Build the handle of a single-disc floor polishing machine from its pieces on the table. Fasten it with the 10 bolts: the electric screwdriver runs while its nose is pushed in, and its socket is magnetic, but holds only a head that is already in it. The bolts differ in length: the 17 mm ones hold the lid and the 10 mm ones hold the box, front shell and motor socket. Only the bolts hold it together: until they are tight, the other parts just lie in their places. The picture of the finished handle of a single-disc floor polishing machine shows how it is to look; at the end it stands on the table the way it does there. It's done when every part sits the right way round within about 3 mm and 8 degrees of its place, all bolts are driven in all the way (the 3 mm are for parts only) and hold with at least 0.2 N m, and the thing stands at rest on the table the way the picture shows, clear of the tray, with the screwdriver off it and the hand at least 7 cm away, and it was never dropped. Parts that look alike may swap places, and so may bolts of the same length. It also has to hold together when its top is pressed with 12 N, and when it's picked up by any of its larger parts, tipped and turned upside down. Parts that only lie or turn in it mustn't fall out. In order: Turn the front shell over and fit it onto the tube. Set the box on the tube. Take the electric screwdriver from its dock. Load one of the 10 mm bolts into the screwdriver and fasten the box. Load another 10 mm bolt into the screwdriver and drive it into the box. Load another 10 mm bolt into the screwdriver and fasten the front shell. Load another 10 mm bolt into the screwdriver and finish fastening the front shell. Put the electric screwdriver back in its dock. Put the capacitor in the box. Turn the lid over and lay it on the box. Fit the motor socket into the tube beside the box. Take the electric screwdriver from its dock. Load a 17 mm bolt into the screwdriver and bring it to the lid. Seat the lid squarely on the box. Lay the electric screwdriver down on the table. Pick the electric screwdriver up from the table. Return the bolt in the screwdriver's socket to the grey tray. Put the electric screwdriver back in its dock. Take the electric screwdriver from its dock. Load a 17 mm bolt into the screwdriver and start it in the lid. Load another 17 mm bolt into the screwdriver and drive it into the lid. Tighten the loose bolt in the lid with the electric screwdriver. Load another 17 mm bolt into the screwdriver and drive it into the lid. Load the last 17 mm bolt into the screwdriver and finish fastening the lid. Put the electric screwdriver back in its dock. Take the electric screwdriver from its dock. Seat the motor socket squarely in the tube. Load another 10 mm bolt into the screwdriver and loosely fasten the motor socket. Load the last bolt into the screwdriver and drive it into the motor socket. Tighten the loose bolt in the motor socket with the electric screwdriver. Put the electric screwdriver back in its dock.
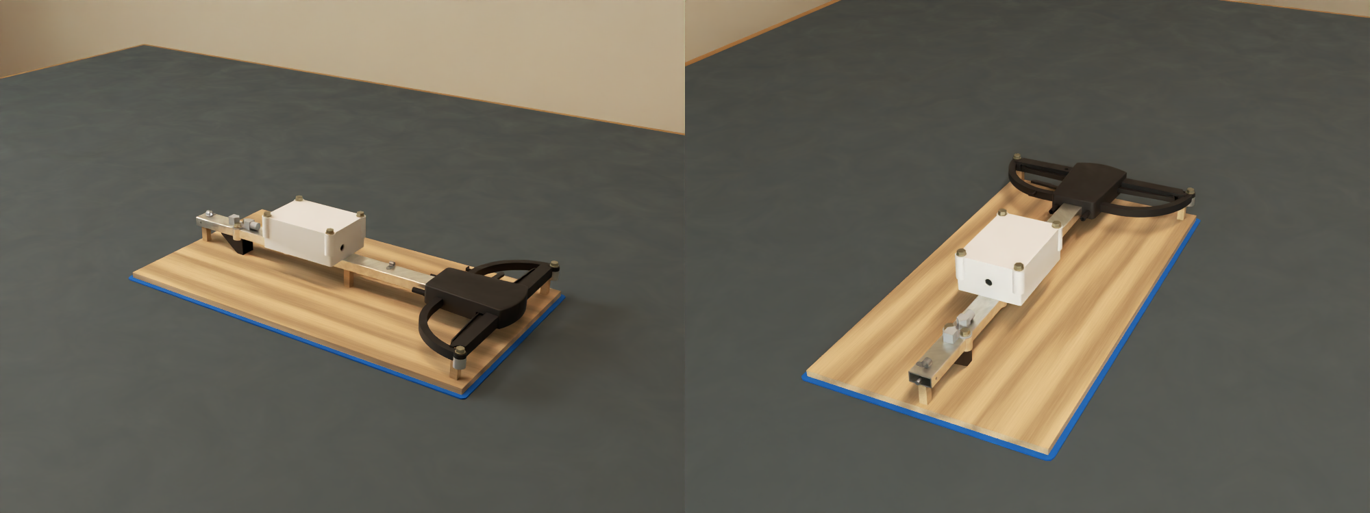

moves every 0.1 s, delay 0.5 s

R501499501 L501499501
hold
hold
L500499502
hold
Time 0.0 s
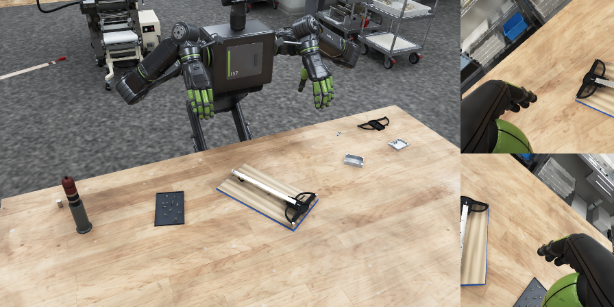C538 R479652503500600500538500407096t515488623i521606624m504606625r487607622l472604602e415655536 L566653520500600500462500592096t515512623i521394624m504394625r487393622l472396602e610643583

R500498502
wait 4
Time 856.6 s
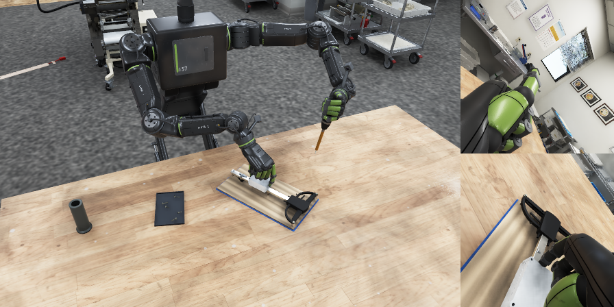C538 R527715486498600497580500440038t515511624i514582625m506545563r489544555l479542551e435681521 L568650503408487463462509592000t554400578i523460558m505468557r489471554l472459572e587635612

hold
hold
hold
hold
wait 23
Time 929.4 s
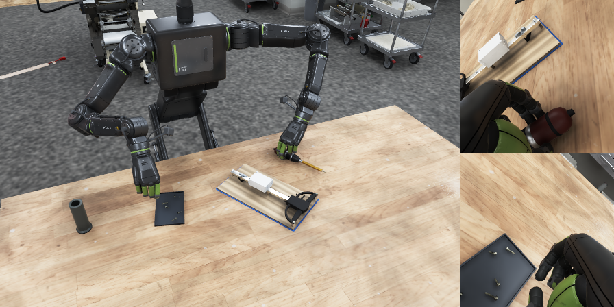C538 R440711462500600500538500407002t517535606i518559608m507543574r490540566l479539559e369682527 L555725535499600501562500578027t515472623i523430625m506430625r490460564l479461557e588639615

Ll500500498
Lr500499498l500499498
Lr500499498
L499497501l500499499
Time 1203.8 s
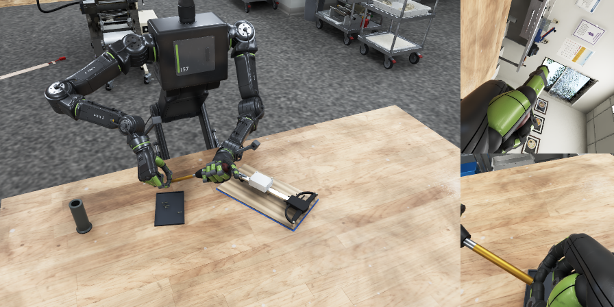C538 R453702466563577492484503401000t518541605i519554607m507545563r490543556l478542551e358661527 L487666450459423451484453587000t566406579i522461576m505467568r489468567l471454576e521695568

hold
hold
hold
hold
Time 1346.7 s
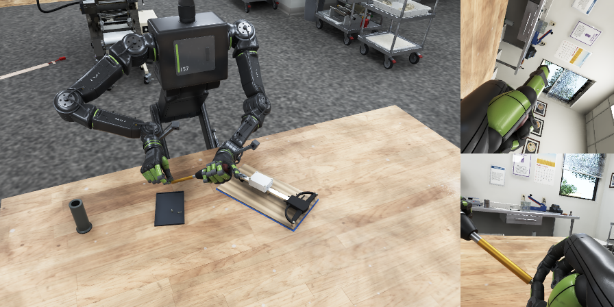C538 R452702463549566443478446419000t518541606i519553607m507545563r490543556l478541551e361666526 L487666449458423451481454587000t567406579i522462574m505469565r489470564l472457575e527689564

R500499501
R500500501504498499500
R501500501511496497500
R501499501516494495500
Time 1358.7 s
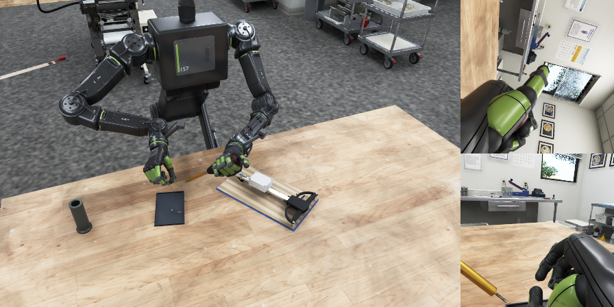C538 R456704466544570444467455417001t517535606i518559608m506543572r490541562l478539556e370669521 L494663457443434451469461587000t567406579i522462574m505469565r489470564l472457575e538695574

R537498511503488512500 L513492528495502481500
R537499512503488512500 L514491528494502480500
R538499512504488511500e532491488 L512492528494503481500
R538500511504488511500 L513492527494504482500
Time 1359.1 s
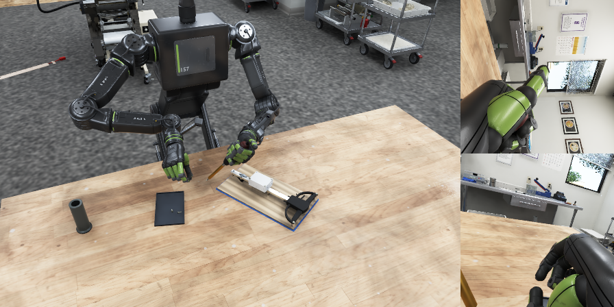C538 R471705471538580453489453412001t517535606i518559608m506543574r490541565l479539559e381668515 L500662469426452453459476588000t567406579i522462574m505469565r489470564l472457575e543701585

R537500510504487510500 L513495525495504483500
R535500511504487510500 L512498519496502487500
R531499510504489508500e529489495 L507501513498502492500
R523499508503492506500 L501503507499502496500i500500496r500498496
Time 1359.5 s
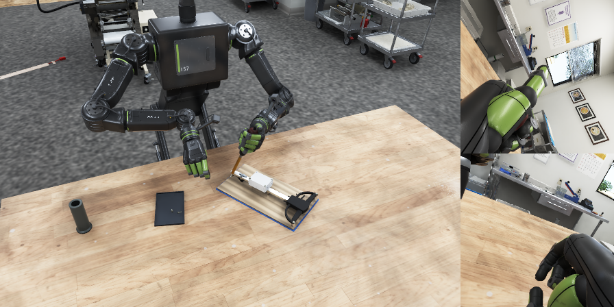C538 R486705476530588463513457410001t517535606i518559608m506543574r490541565l479539559e394666510 L505660480414471457457495590000t567406579i521462574m505469564r489470564l472457575e562692592

R513499505502495503500 L499502503
R505499503 L498502502500500498500
L498498501m500498495
R499498501500500500500
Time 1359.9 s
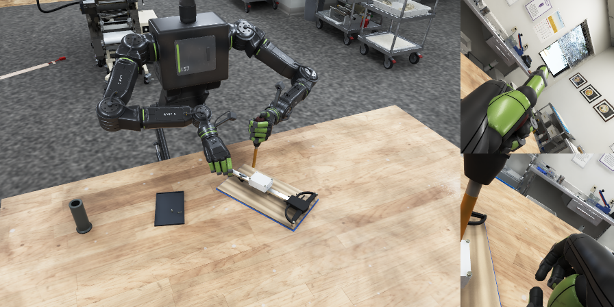C538 R502706481521594473536467413001t517535606i518559608m506543574r490541565l479539559e407662507 L510660489408487462461509592000t567406579i521462574m505469564r489470564l472457574e579671597

hold
hold
hold
hold
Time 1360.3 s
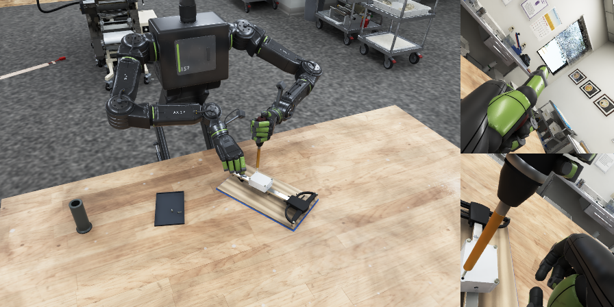C538 R507706483519595477542471414001t517535606i518559608m506543574r490541565l479539559e411661507 L511662491408490463462511592000t567406579i521462574m505469564r489470564l472457574e579670597

hold
hold
hold
hold
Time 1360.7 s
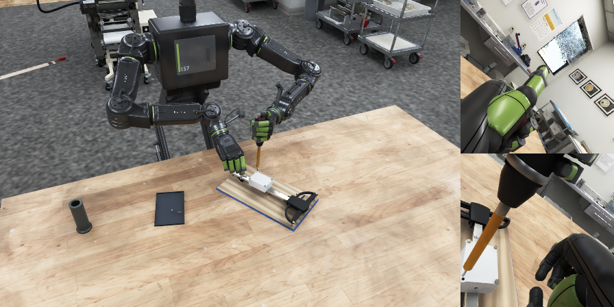C538 R507706483519595477542471414001t517535606i518559608m506543574r490541565l479539559e411661507 L510662491408490463462511592000t567406579i521463574m505470564r489471564l472457574e579670597

hold
hold
hold
hold
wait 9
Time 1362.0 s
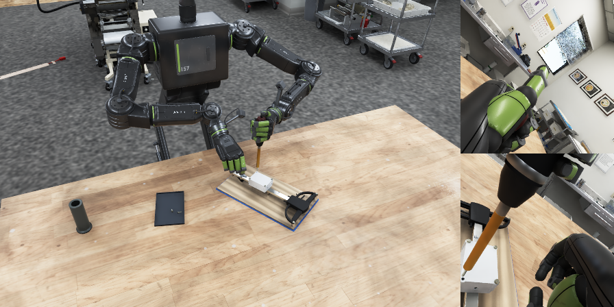C538 R507706483519595477542471414001t517535606i518559608m506543574r490541565l479539559e411661507 L510662491408490463462511592000t567406579i521463574m505470564r489471564l472457574e579670597

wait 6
L499499500
L498500500
L497501500
hold
hold
hold
hold
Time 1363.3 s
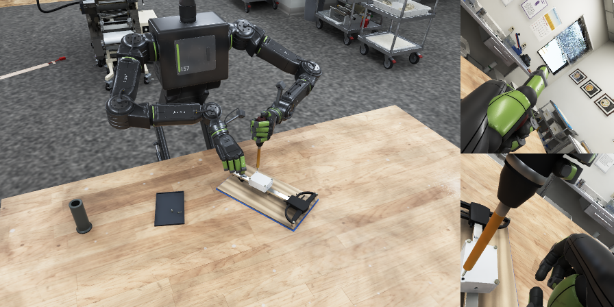C538 R507706483519595477542471414001t517535606i518559608m506543574r490541565l479539559e411661507 L510662490408490463462511592000t567406579i521463574m505470564r489471564l472457574e579670597

hold
hold
hold
hold
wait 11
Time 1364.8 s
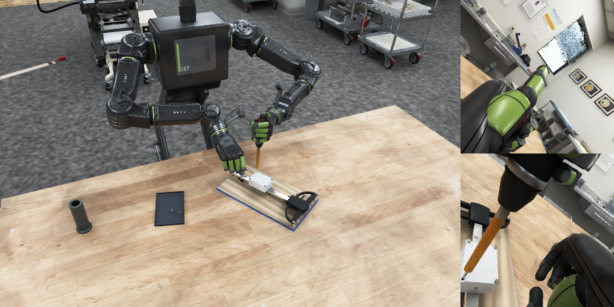C538 R507706483519595477542471414001t517535606i518559608m506543574r490541565l479539559e411661507 L510663490408490463462511592000t567406579i521463574m505470564r489471564l472457574e579670597

hold
hold
hold
hold
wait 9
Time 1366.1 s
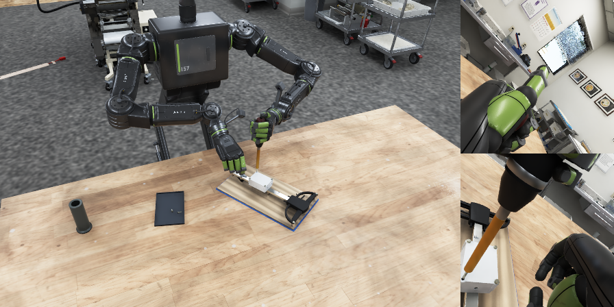C538 R507706483519595477542471414001t517535606i518559608m506543574r490541565l479539559e411661507 L510663490408490463462511592000t567406579i521463574m505470564r489471564l472457574e579670597

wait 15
L499499501
L499500501
L499501501
L498501501
L498502501
hold
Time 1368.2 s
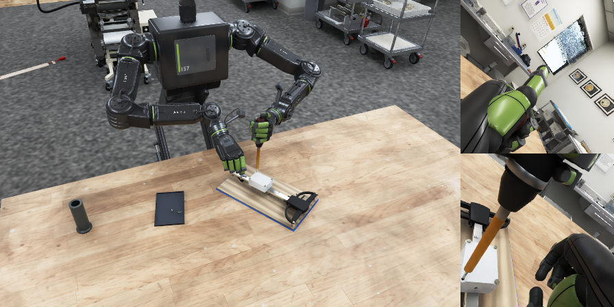C538 R507706483519595477542471414001t517535606i518559608m506543574r490541565l479539559e411661507 L510663490408490463462511592000t567406579i521463574m505470564r489471564l472457574e579670597

hold
hold
hold
hold
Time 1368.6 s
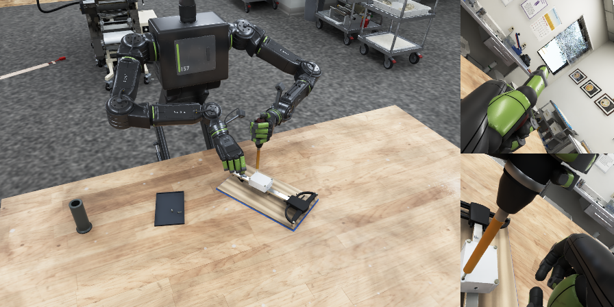C538 R507706483519595477542471414001t517535606i518559608m506543574r490541565l479539559e411661507 L510663490408490463462512592000t567406579i521463574m505470564r489471564l472457574e579670597

hold
hold
L499502501
hold
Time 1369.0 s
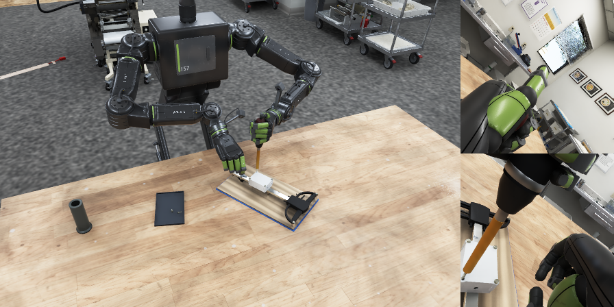C538 R507706483519595477542471414001t517535606i518559608m506543574r490541565l479539559e411661507 L510663490408490463462512592000t567406579i521463574m505470564r489471564l472457574e579670597

hold
hold
L499501501
L499500501
L499499501
L499497501
hold
L499497501
Lr500498496
L499497501
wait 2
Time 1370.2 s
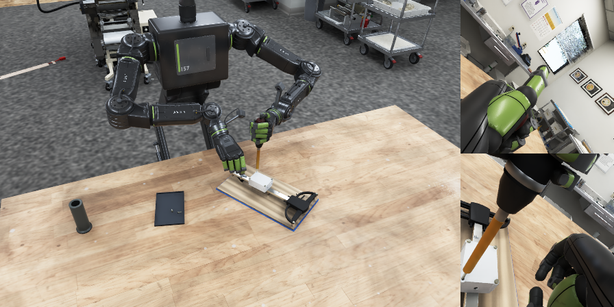C538 R507706483519595477542471414001t517535606i518559608m506543574r490541565l479539559e411661507 L510663490408490463462511592000t567406579i521463574m505470564r489471564l472457574e579670597

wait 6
L498498501
hold
L498500500
L498501500
L498501500
L499501501
hold
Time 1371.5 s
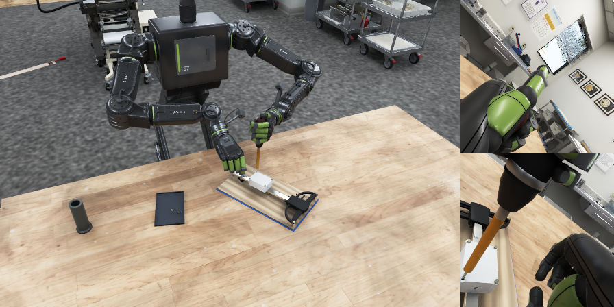C538 R507706483519595477542471414001t517535606i518559608m506543574r490541565l479539559e411661507 L510663490408490463462511592000t567406579i521463574m505470564r489471564l472457574e579670597

hold
hold
hold
hold
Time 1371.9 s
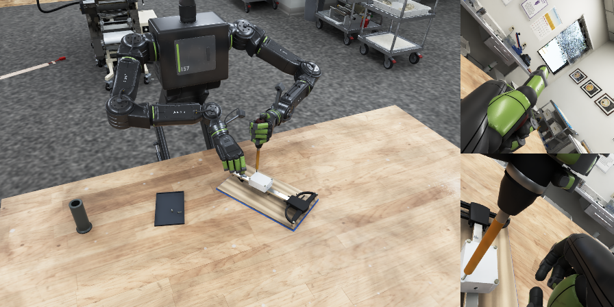C538 R507706483519595477542471414001t517535606i518559608m506543574r490541565l479539559e411661507 L510664490408490463462511592000t567406579i521463574m505470564r489471564l472457574e579670596

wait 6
L499503501
L499510501
L498514501
L498514500
L499512500r499498496
L499509500
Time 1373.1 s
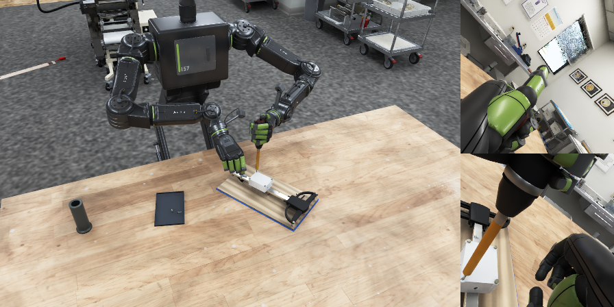C538 R507706483519595477542471414001t517535606i518559608m506543574r490541565l479539559e411661507 L510665490408490463462511592000t567406579i521463574m505470564r489471564l472457574e579670597

L500508500
hold
hold
hold
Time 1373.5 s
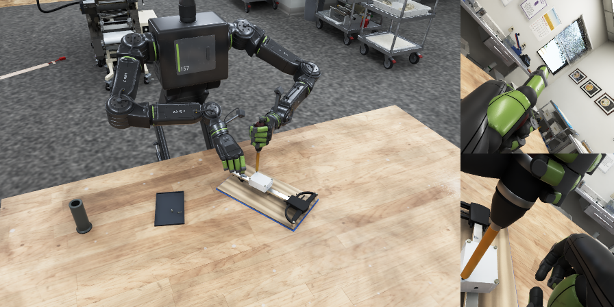C538 R507706483519595477542471414001t517535606i518559608m506543574r490541565l479539559e411661507 L510667490408491463462512592000t567406579i521463574m505470564r489471564l472457574e578670596

Le498508501
L500507501
hold
L500505501
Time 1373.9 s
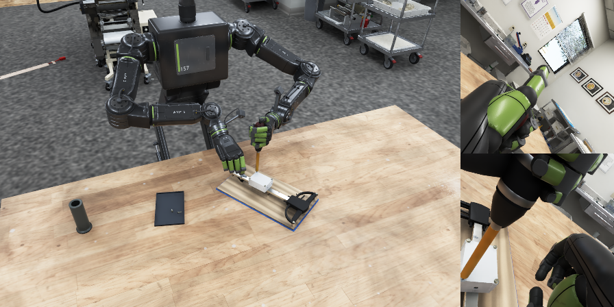C538 R507706483519595477542471414001t517535606i518559608m506543574r490541565l479539559e411661507 L510667490408491463462512592000t567406579i521463574m505470564r489471564l472457574e578670596

hold
hold
hold
hold
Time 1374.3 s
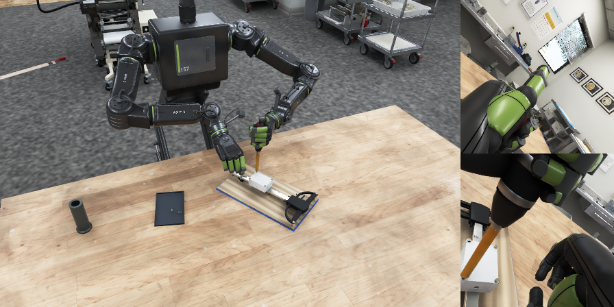C538 R507706483519595477542471414001t517535606i518559608m506543574r490541565l479539559e411661506 L510667490408491463462512592000t567406579i521463574m505470564r489471564l472457574e578672596

hold
hold
hold
hold
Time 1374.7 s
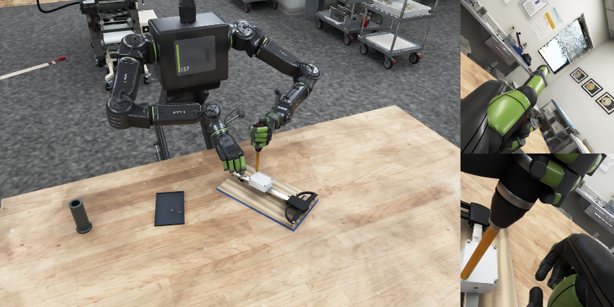C538 R507706483519595477542471414001t517535606i518559608m506543574r490541565l479539559e411661506 L510667490408491463462512592000t567406579i521463574m505470564r489471564l472457574e578672596

hold
hold
hold
hold
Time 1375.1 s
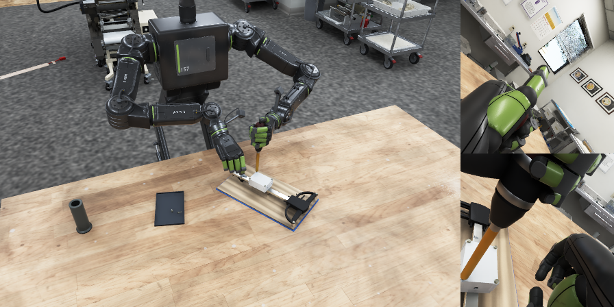C538 R507706483519595477542471414001t517535606i518559608m506543574r490541565l479539559e411661506 L510667490408491463462512592000t567406579i521463574m505470564r489471564l472457574e578672597

hold
hold
hold
hold
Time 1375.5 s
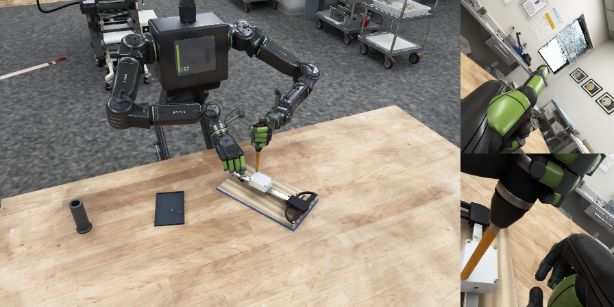C538 R507706483519595477542471414001t517535606i518559608m506543574r490541565l479539559e411661507 L510667490408490463462512592000t567406579i521463574m505470564r489471564l472457574e578672597

hold
hold
hold
hold
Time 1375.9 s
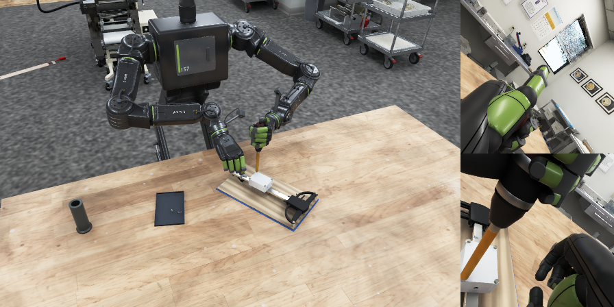C538 R507706483519595477542471414001t517535606i518559608m506543574r490541565l479539559e411661507 L510667490408490463462512592000t567406579i521463574m505470564r489471564l472457574e578672597

L499505500
hold
hold
L500504501
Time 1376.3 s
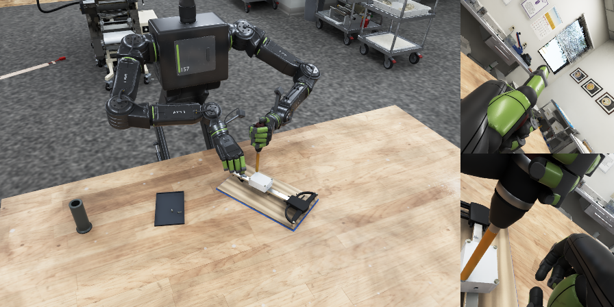C538 R507706483519595477542471414001t517535606i518559608m506543574r490541565l479539559e411661507 L510667490408490463462512592000t567406579i521463574m505470564r489471564l472457574e578672597

hold
hold
hold
hold
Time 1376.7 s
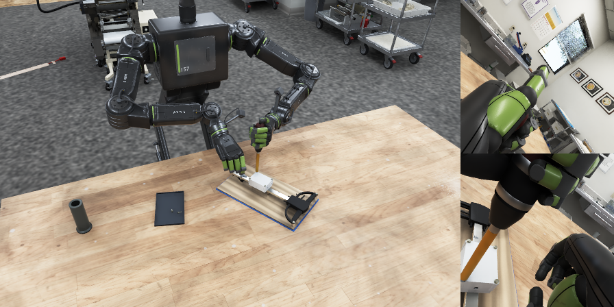C538 R507706483519595477542471414001t517535606i518559608m506543574r490541565l479539559e411661507 L510668490408491463462512592000t567406579i521463574m505470564r489471563l472457574e578672596

hold
L499505501
hold
hold
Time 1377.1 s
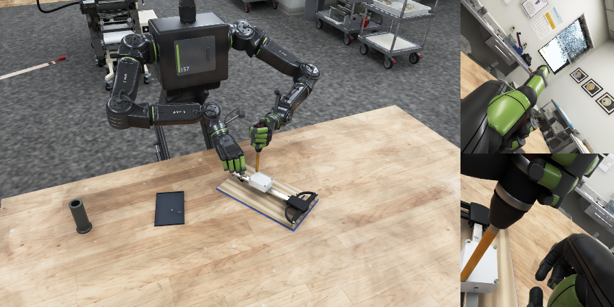C538 R507706483519595477542471414001t517535606i518559608m506543574r490541565l479539559e411661507 L510668490408490463462511592000t567406579i521463574m505470564r489471563l472457574e578672596

hold
hold
hold
hold
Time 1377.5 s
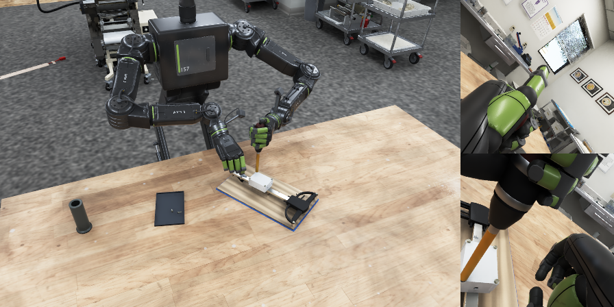C538 R507706483519595477542471414001t517535606i518559608m506543574r490541565l479539559e411661507 L510668490408490463462512592000t567406579i521463574m505470564r489471563l472457574e578672596

hold
hold
L499505501
hold
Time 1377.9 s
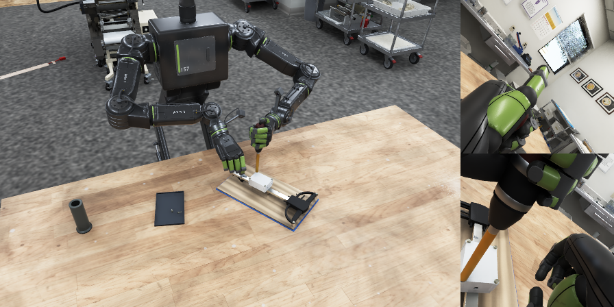C538 R507706483519595477542471414001t517535606i518559608m506543574r490541565l479539559e411661507 L510668490408490463462512592000t567406579i521463574m505470564r489471563l472457574e578672596

hold
hold
hold
hold
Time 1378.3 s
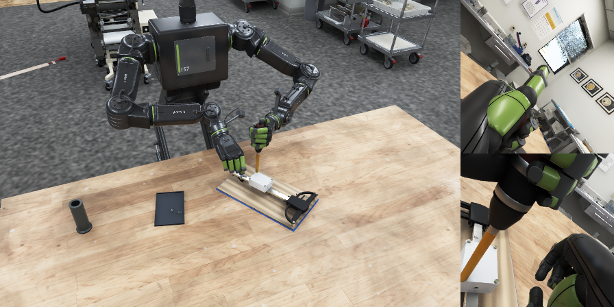C538 R507706483519595477542471414001t517535606i518559608m506543574r490541565l479539559e411661507 L510668490408490463462512592000t567406579i521463574m505470564r489471563l472457574e578672596

Lr500498495
L499505501
hold
L500500501
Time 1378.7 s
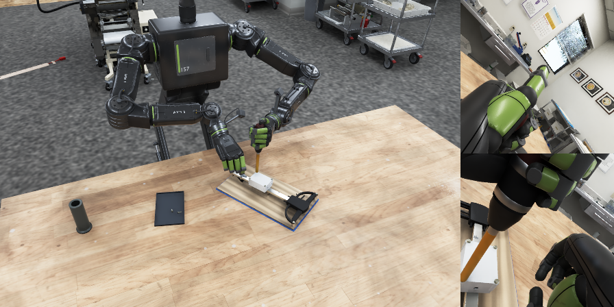C538 R507706483519595477542471414001t517535606i518559608m506543574r490541565l479539559e411661506 L510668490408491463462512592000t567406579i521462574m505470564r489471564l472457575e578672597

L500487500
L500479500
R499499501 L500479501l500501498
hold
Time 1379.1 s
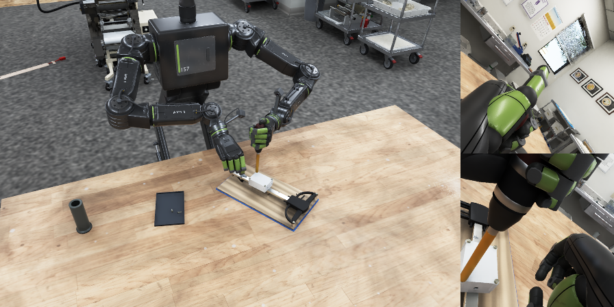C538 R507706483519595477542471414001t517535606i518559608m506543574r490541565l479539559e411661507 L510668490408490463462512592000t567406579i521463574m505470564r489471563l472457575e578672596

hold
hold
hold
Ll500500498
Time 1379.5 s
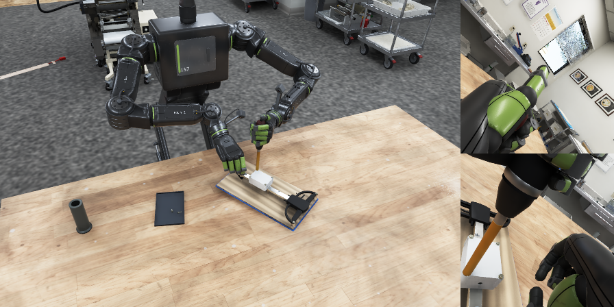C538 R507706483519595477542471414001t517535606i518559608m506543574r490541565l479539559e411661506 L510663489408490463462511592000t567406579i521463574m505470564r489471563l472457574e578672597

hold
Lm500498495
hold
hold
hold
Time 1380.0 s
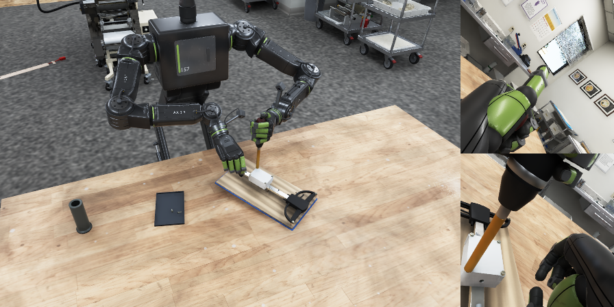C538 R507706483519595477542471414001t517535606i518559608m506543574r490541565l479539559e411661506 L510663490408489463462511592000t567406579i521463574m505470564r489471563l472457574e578672597

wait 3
L498498501
L497500501
L496502501i500500496
L496504502500500498500
L497506502
L498508501
L498509500
L499508501
L499507501
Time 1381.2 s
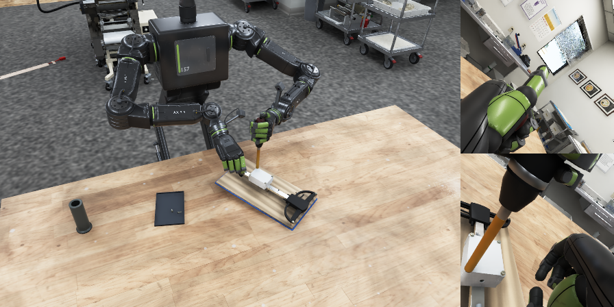C538 R507706483519595477542471414001t517535606i518559608m506543574r490541565l479539559e411661506 L510663490408491463462512592000t567406579i521463574m505470564r489471563l472457574e578672597

hold
L500505500
hold
L500502501
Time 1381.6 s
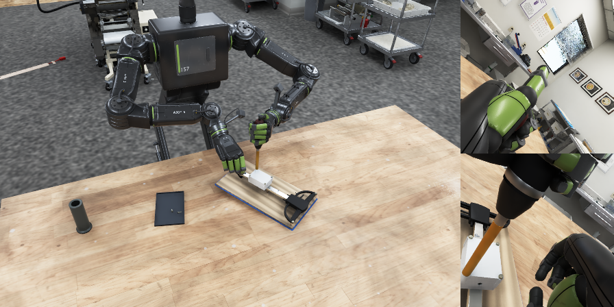C538 R507706483519595477542471414001t517535606i518559608m506543574r490541565l479539559e411661507 L509665490408491463462512592000t567406579i521463574m505470564r489471563l472457574e578673597

L500501501
L499500501
L498500502499500498500
L495500504498500497500
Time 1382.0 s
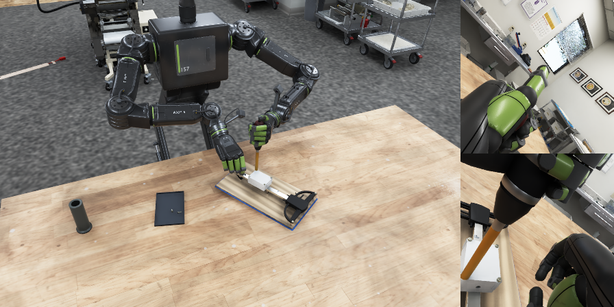C538 R507706483519595477542471414001t517535606i518559608m506543574r490541565l479539559e411661507 L509666490408491463462512592000t567406579i521463574m505470564r489471563l472457574e578673597

L494500506497500496500
L493501506496500495500
L493501505497500496500
L495500504498500496500
L497500503
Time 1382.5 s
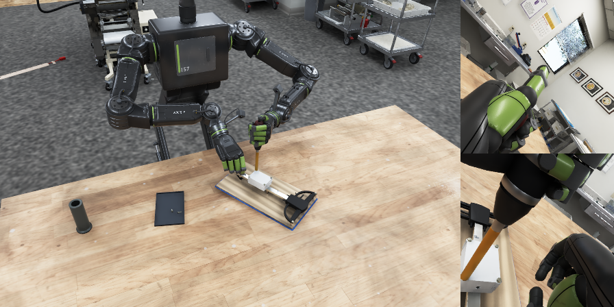C538 R507706483519595477542471414001t517535606i518559608m506543574r490541565l479539559e411661507 L508666491407492463462514591000t567406579i521463574m505470564r489471563l472457574e577674597

hold
hold
hold
hold
